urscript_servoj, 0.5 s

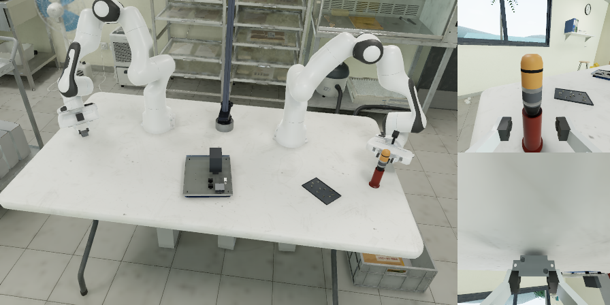R joints -125 30 43 146 18 35 -141, 205 -709 32, 45 39 -80, -66 75 0, 32. L joints -95 41 10 119 65 95 21, 300 764 120, 88 -47 5, -47 -88 0, 54. Camera 1648 195 1075, -80 -8 -60, -13 99 4
servoj([-2.1816, 0.5202, 0.7460, 2.5428, 0.3197, 0.6034, -2.4559]) # right
rq_move(155) # right
servoj([-1.6573, 0.7092, 0.1768, 2.0855, 1.1336, 1.6661, 0.3704]) # left
rq_move(84) # left

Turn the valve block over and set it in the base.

servoj([-2.1872, 0.5438, 0.7387, 2.5385, 0.3227, 0.5999, -2.4681]) # right
rq_move(167) # right
servoj([-1.6580, 0.7086, 0.1759, 2.0859, 1.1333, 1.6663, 0.3702]) # left
